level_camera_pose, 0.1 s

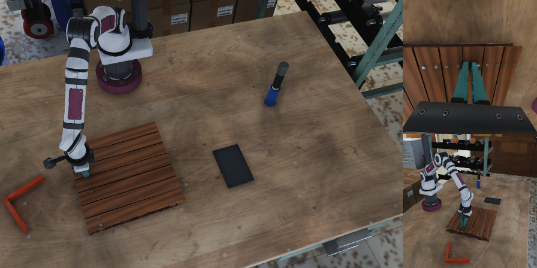R -270 1160 559, -4 99 14, -30 -14 94, 6. Camera 1210, 7 85 52, 100 -8 0
R433790390496599514470486594006

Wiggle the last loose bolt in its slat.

R433790390495599516470483594000
